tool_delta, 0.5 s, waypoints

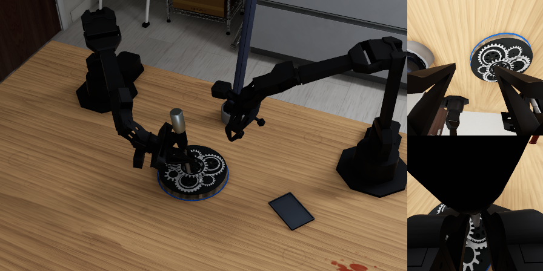R -53 1112 1102, 85 53 -9, -11 2 -99, 11. L 75 1089 1190, -29 94 18, -44 3 -90, 58. Camera 1231, -1 68 73, 100 1 0

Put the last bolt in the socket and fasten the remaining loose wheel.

R499501499500500500490 L483504479517486435500
